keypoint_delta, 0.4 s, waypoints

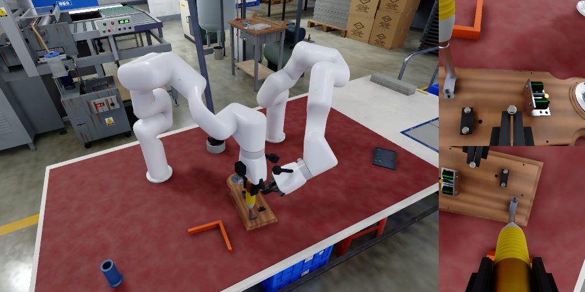R 72 657 639, -1 100 0, 49 1 -87, 34. L 148 775 731, -85 52 -7, -21 -20 96, 2. Camera 858, -3 60 80, 100 6 0

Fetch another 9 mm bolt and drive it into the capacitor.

R499505501507500488494499510 L456511492498495496492487504
